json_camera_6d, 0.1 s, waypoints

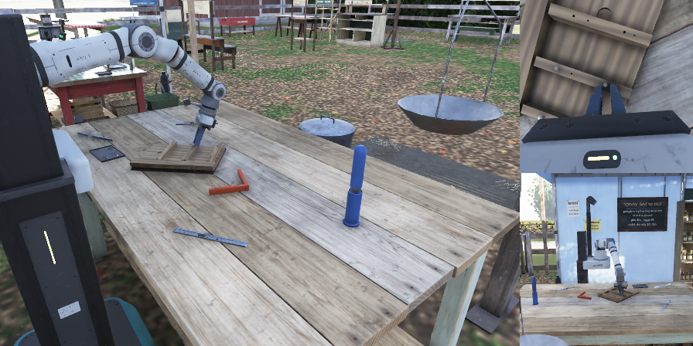R -257 -126 1476, -36 89 27, -30 -38 87, 13. Base. Camera 578, 0 -90 -44
{"arm": {"position": [-0.257, -0.126, 1.476], "rotation": [-0.886, -0.232, -0.401, -0.295, -0.384, 0.875], "gripper": 0.013}, "base": [0.000, 0.000, 0.000]}

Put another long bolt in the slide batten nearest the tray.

{"arm": {"position": [-0.256, -0.126, 1.476], "rotation": [-0.887, -0.227, -0.402, -0.296, -0.389, 0.872], "gripper": 0.013}, "base": [0.000, 0.000, 0.000]}
